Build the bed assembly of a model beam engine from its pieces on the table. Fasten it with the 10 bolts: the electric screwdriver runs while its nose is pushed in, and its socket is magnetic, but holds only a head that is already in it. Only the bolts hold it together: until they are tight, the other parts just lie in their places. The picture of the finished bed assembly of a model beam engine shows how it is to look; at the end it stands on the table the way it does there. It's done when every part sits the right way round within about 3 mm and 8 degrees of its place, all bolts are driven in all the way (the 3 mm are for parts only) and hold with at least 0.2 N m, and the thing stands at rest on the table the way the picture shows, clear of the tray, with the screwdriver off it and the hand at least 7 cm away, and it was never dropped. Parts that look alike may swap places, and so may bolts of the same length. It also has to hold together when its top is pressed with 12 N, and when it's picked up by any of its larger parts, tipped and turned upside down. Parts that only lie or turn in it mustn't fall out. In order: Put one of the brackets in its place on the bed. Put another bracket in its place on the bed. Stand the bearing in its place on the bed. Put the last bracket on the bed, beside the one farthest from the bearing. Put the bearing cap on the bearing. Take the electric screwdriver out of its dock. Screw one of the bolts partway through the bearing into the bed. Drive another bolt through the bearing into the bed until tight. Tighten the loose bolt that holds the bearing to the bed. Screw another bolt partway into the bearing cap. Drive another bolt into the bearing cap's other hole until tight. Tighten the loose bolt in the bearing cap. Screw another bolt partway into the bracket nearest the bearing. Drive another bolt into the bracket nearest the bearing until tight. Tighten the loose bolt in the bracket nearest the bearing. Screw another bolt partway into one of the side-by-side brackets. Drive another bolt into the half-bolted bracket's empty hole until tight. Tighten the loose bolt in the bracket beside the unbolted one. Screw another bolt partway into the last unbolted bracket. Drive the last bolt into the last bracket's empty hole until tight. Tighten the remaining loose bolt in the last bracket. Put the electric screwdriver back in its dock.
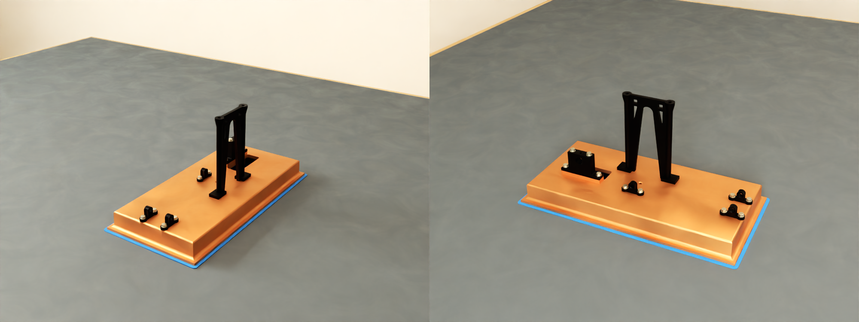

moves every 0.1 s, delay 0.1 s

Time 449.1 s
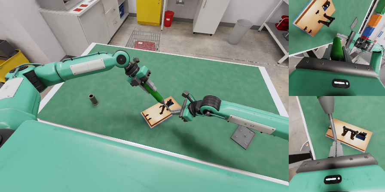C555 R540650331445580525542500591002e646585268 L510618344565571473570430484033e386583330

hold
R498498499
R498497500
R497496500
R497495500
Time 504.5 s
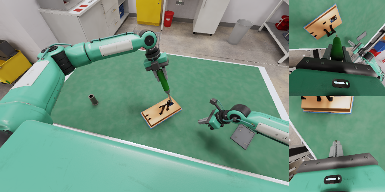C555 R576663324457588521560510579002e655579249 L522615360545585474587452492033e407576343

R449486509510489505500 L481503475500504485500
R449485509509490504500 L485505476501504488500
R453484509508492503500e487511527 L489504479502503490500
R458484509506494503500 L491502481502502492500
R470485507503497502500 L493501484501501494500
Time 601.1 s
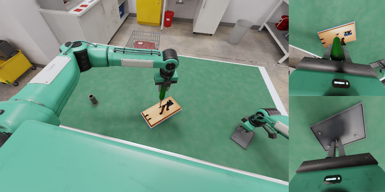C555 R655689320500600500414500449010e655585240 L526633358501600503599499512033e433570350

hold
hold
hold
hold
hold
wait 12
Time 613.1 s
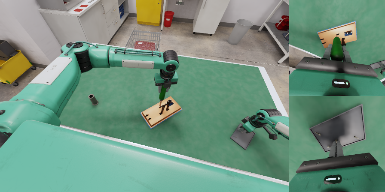C555 R655689319500600500414500448002e655584240 L526635358500600503599500512033e434571350

L499499499
L500500499
hold
L499500499
hold
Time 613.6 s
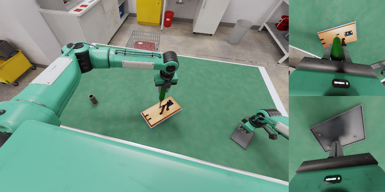C555 R655689319500600500414500448002e655584240 L527636358500600503599500512033e434572350

L498500499
R499499499 L499498499
hold
hold
hold
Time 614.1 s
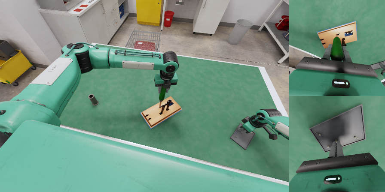C555 R655689319500600500414500448002e655584239 L527636358500600503599500512033e434572350

hold
hold
hold
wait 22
L498499498
hold
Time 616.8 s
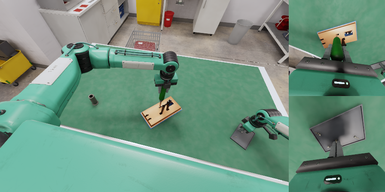C555 R655689319500600500414500448002e655584239 L526636358500600503599500512033e434572350

hold
hold
hold
hold
L498499500
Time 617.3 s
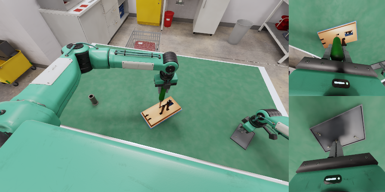C555 R655689319500600500414500448002e655584239 L526636357500600503599500512033e434572350

L499500500
L499500499
hold
L498499499
L498500499
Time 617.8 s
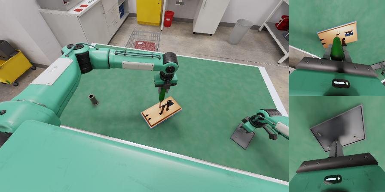C555 R655689319500600500414500448002e655584239 L526637358500600503599500512033e433572350

hold
hold
L499499499
hold
L499499499
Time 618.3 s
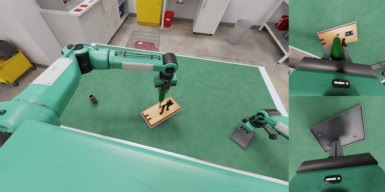C555 R655689319500600500414500448002e655584239 L526638357500600503599500512033e433573350

L499499499
L499500499
hold
L499498499
hold
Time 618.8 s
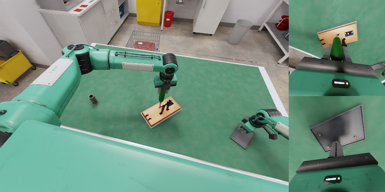C555 R655689319500600500414500448002e655584240 L526638357500600503599500512033e434573350

hold
hold
hold
hold
hold
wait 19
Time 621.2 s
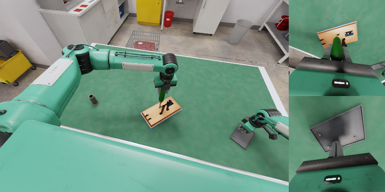C555 R655689319500600500414500448002e655584239 L526638357500600503599500512033e434573350

hold
hold
L498499499
L498500499
L499501499
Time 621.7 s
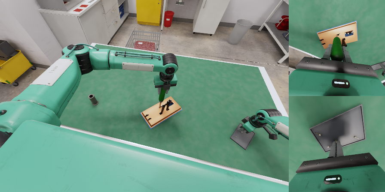C555 R655689319500600500414500448002e655584240 L526638357500600503599499512033e433573350

L499502499
hold
hold
L499502499
hold
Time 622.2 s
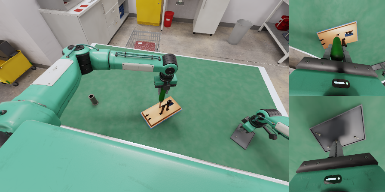C555 R655689320500600500414500448002e655584240 L526639358500600503599500512033e434573350

L499502499
hold
hold
hold
hold
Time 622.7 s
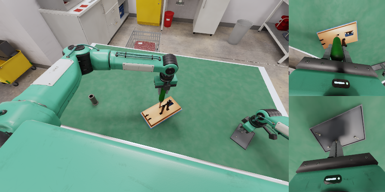C555 R655689320500600500414500448002e655584240 L526639358500600503599500512033e434573350

hold
L499502499
hold
L498502499
L498502500
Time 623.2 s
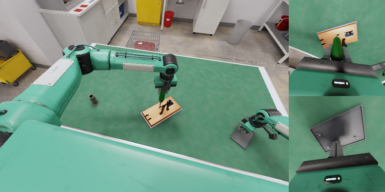C555 R655689320500600500414500448002e655584240 L526639358500600503599500512033e434573350

hold
hold
hold
L498502499
hold
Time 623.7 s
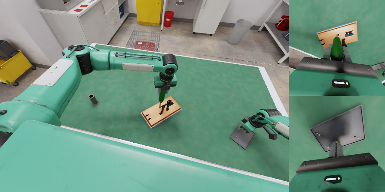C555 R655689320500600500414500448002e655584240 L526639358500600503599500512033e434574350

hold
L499502499
hold
hold
hold
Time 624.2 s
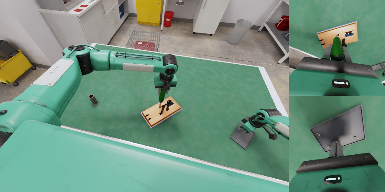C555 R655689320500600500414500448002e655584240 L526639358500600503599500512033e434574350

L498502500
hold
L498503499
hold
hold
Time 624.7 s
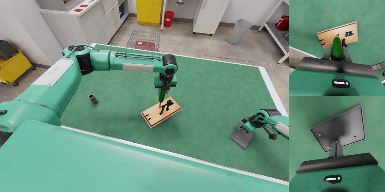C555 R655689320500600500414500448002e655584240 L526640358500600503599500512033e434574350

hold
hold
hold
hold
L498502498
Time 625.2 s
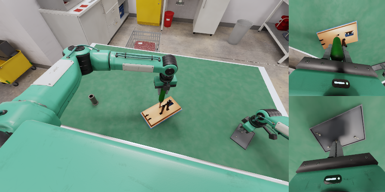C555 R655689320500600500414500448002e655584240 L526640358500600503599500512033e434574350

hold
L498502499
hold
hold
L499502499
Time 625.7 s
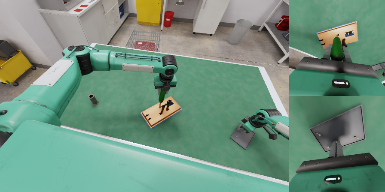C555 R655689320500600500414500448002e655584240 L526640358500600503599499512033e434574350

hold
L499503499
hold
hold
L498502499
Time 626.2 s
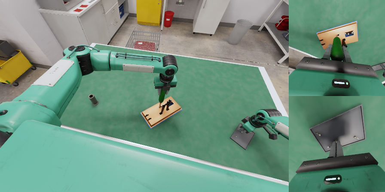C555 R655689320500600500414500448002e655584240 L526640358500600503599500512033e434574350

hold
hold
L499503498
hold
hold
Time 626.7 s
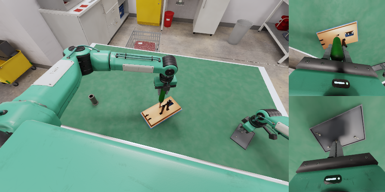C555 R655689320500600500414500448002e655584240 L526640357500600503599500513033e434574350

L498502499
hold
hold
hold
hold
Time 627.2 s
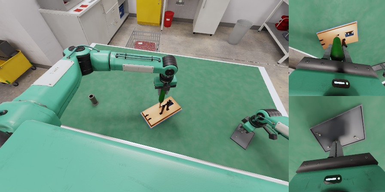C555 R655689320500600500414500448002e655584240 L526640358500600503599500512033e434574350

hold
hold
hold
hold
hold
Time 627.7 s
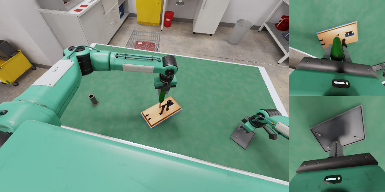C555 R655689320500600500414500448002e655584240 L526640358500600503599500512033e434574350

hold
hold
hold
hold
hold
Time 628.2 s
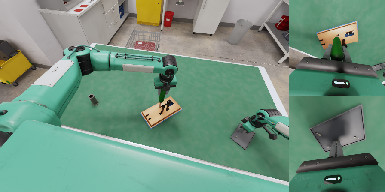C555 R655689320500600500414500448002e655584240 L526640358500600503599500512033e434574350

hold
hold
hold
hold
hold
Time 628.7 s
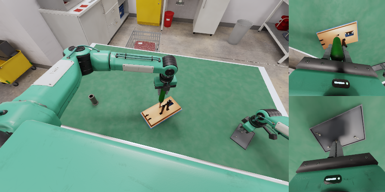C555 R655689320500600500414500448002e655584240 L526640358500600503599500512033e434574350

hold
hold
hold
hold
L499501499
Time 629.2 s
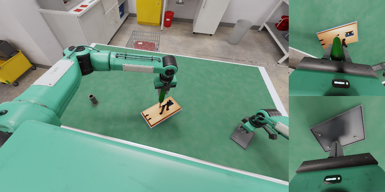C555 R655689320500600500414500448002e655584240 L526640358500600503599500512033e434574350

L499497500
L500492500
L502487501
L505482502
L509487504
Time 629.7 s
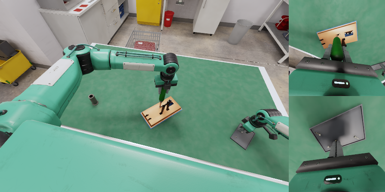C555 R655689319500600500414500448002e655584239 L528636358500600502599500512033e435572350

L510495505
L507500504
L502502502
hold
hold
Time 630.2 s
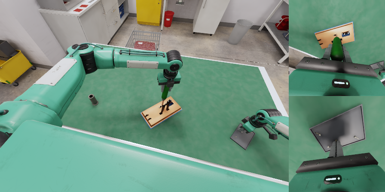C555 R655689319500600500414500448002e655584239 L531636360500600503599500512033e438573350

hold
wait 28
L498500500
L498502500
L497502500
L497500499
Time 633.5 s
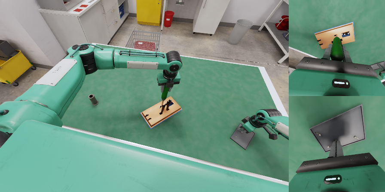C555 R655689319500600500414500448002e655584239 L530637360500600503599500512033e438573350

L498500499
L499501499
L499501499
L498501499
hold
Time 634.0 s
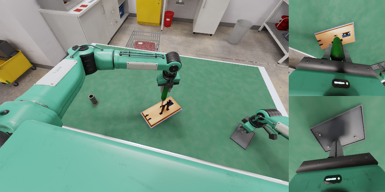C555 R655689320500600500414500448002e655584240 L530638360500600503599500512033e438574350

L498502499
L498502498
hold
L499502499
L499503500
